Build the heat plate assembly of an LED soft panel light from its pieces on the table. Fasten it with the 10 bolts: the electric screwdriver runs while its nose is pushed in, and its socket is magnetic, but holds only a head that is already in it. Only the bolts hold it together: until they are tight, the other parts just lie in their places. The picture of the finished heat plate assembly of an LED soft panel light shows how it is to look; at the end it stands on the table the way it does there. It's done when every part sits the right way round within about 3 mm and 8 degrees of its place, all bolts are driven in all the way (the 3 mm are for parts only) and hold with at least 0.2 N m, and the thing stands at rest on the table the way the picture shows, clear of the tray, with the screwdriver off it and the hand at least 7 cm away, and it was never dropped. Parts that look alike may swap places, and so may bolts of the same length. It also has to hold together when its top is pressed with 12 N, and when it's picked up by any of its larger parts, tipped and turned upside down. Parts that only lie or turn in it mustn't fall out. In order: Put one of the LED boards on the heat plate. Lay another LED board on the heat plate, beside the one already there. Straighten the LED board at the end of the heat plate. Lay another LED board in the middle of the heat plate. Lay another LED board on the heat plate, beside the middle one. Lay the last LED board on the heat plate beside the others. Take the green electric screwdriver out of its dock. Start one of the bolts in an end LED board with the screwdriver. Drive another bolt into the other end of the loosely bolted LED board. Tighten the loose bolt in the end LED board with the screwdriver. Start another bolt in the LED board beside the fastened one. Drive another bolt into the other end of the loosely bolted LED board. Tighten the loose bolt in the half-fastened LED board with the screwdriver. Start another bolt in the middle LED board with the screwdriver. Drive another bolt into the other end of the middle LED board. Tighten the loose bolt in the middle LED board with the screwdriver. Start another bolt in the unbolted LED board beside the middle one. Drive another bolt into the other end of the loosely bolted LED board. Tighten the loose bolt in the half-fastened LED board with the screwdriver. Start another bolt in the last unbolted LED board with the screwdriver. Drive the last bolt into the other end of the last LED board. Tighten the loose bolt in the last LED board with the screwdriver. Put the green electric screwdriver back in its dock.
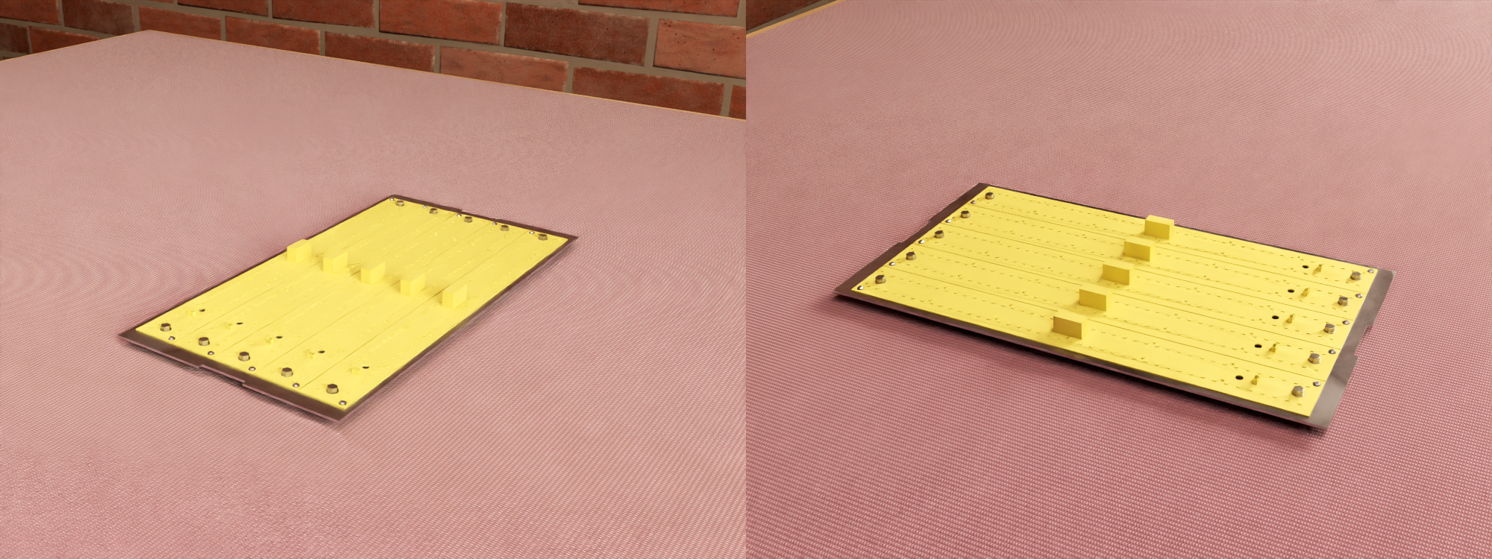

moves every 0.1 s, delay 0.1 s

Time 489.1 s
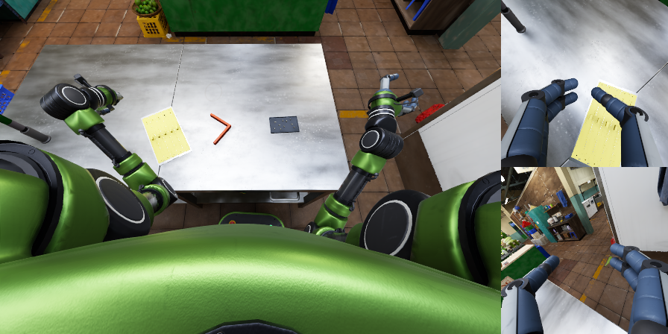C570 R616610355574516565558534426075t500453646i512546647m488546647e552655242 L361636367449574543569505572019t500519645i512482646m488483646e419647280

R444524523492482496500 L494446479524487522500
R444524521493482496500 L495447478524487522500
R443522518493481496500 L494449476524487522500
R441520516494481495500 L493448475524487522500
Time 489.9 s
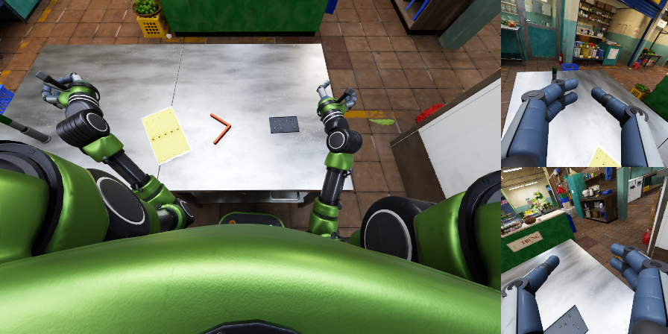C570 R575625370544521587586516452075t500453646i512546647m488546647e551655237 L355599353412512546545488588019t500519645i512482646m488483646e433654263

R440522508497481496500 L493455484520489518500
R441520507498481496500 L494463486516490515500
R440517506498481496500 L496469488513492513500
R438516505499481496500 L497479492509495509500
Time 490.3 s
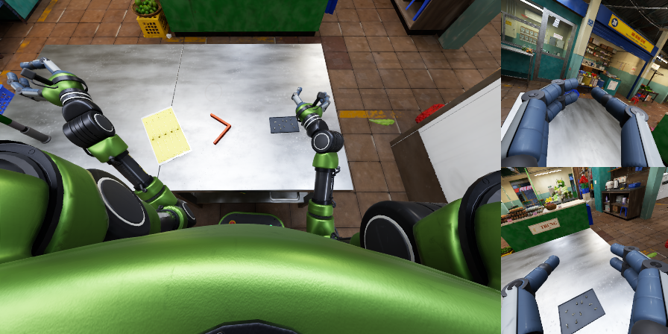C570 R554633373526523594595510471075t500453646i512546647m488546647e552655236 L352584348407486535537476590019t500519645i512482646m488483646e435654261

R437517504499481496500
R437518503500481497500 L500496498
R438517502500481497500
R438517500500481498500 L501499499
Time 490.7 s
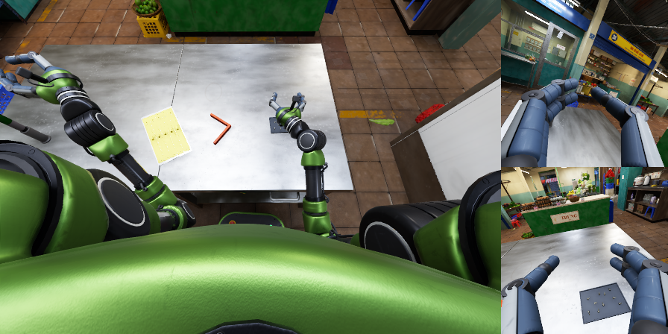C570 R534638375509523597599505490075t500453646i512546647m488546647e553655238 L351580346407478531536472589019t500519645i512482646m488483646e435654261

R438517498501481498500
R438517495501481498500
R439517492502481498500
R440516491502481499500
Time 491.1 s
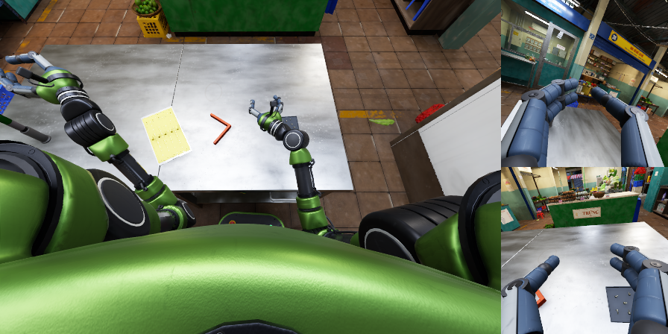C570 R512644375488522597599502511075t500453646i512546647m488546647e553655242 L351580346407478531536472589019t500519645i512482646m488483646e435654261

R440516490502481500500
R439517490502481500500
R439517489503482500500
R439516488504482501500
